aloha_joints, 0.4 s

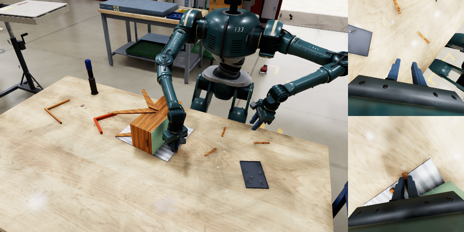R joints 73 4 -102 43 -93 71 -17, 563 -70 21, -3 -4 -100, 86 -52 0, 11. L joints 84 72 -105 120 -88 60 -18, 350 246 125, -3 -31 -95, -88 -44 18, 30. Torso joints 418. Base. Camera 1321 270 860, -72 -33 -61, -42 91 1
[1.458, 1.262, -1.837, 2.101, -1.529, 1.056, -0.315, 0.27, 1.271, 0.068, -1.775, 0.747, -1.631, 1.247, -0.305, 0.10, 0.418, 0.000, 0.000, 0.000]

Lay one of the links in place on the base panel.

[1.459, 1.261, -1.837, 2.101, -1.530, 1.056, -0.315, 0.27, 1.272, 0.115, -1.768, 0.822, -1.640, 1.204, -0.278, 0.20, 0.418, 0.000, 0.000, 0.000]
